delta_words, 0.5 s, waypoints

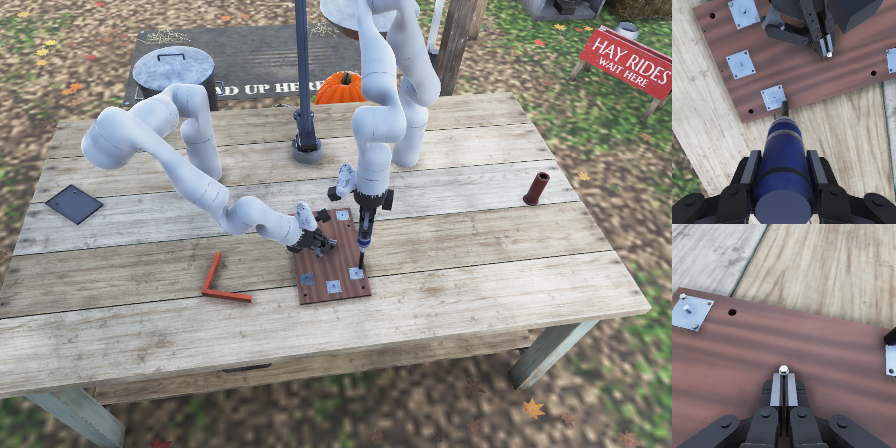R 12 1050 773, 65 71 28, 40 0 -92, 2. L 104 883 707, 0 100 -1, 14 1 99, 34. Camera 1844, 3 78 63, 100 -3 0

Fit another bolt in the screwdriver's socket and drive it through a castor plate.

R left 1 down 3 tipaway 0 close 2 L right 6 up 35 away 13 tipnear 2 cw 10 tipleft 3 close 34
